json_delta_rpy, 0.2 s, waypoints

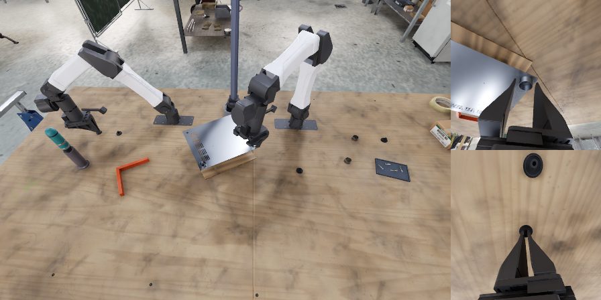R 164 -647 20, 3 2 -100, 96 29 3, 7. L 266 100 97, 15 -14 -98, 69 72 0, 38. Camera 806 51 719, -62 -8 -78, -8 100 -4

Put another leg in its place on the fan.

{"right": {"position": {"x": 0.0, "y": 0.2, "z": 0.0}, "rotation": {"roll": -0.1, "pitch": 0.2, "yaw": 0.3}, "grip": 0.04}, "left": {"position": {"x": -0.2, "y": 2.0, "z": 4.0}, "rotation": {"roll": -0.1, "pitch": -0.1, "yaw": 0.3}, "grip": 0.51}}
